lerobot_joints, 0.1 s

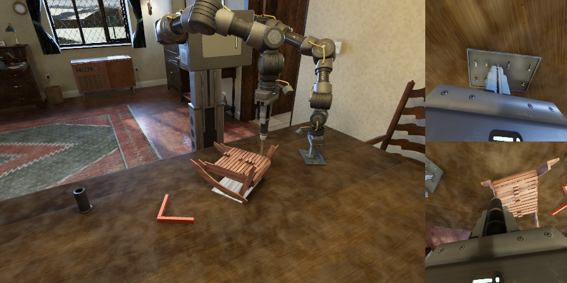R joints 102 -4 -119 73 -65 20 -42, 571 -25 295, 0 0 -100, 50 -87 0, 31. L joints 77 24 -137 70 -37 4 -159, 532 309 22, 0 0 -100, -83 55 0, 2. Torso joints 868. Base. Camera 1287 -552 657, -81 34 -47, 40 92 -2
{"right_j1.pos": 102.1, "right_j2.pos": -3.5, "right_j3.pos": -118.6, "right_j4.pos": 73.0, "right_j5.pos": -65.2, "right_j6.pos": 20.1, "right_j7.pos": -42.2, "right_grip.pos": 28, "left_j1.pos": 77.0, "left_j2.pos": 23.7, "left_j3.pos": -137.2, "left_j4.pos": 70.5, "left_j5.pos": -36.6, "left_j6.pos": 3.6, "left_j7.pos": -159.4, "left_grip.pos": 2, "t1.pos": 867.6, "forward.pos": 0.0, "left.pos": 0.0, "turn_left.pos": 0.0}

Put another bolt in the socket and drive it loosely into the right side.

{"right_j1.pos": 101.8, "right_j2.pos": -3.4, "right_j3.pos": -118.8, "right_j4.pos": 72.9, "right_j5.pos": -65.0, "right_j6.pos": 19.9, "right_j7.pos": -42.4, "right_grip.pos": 0, "left_j1.pos": 77.5, "left_j2.pos": 23.7, "left_j3.pos": -137.2, "left_j4.pos": 70.7, "left_j5.pos": -36.9, "left_j6.pos": 3.8, "left_j7.pos": -159.3, "left_grip.pos": 0, "t1.pos": 867.5, "forward.pos": 0.0, "left.pos": 0.0, "turn_left.pos": 0.0}
